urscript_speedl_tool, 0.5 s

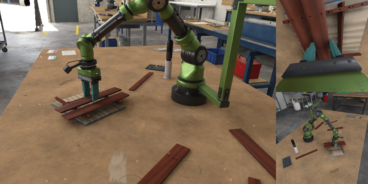R -190 404 884, 3 100 -4, -74 5 67, 47. Camera 459, 1 40 92, 100 -2 0

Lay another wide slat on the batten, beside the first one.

speedl(in_tool([0.003, -0.005, 0.010, 0.00, 0.00, 0.00]), a=5)
rq_move(152)
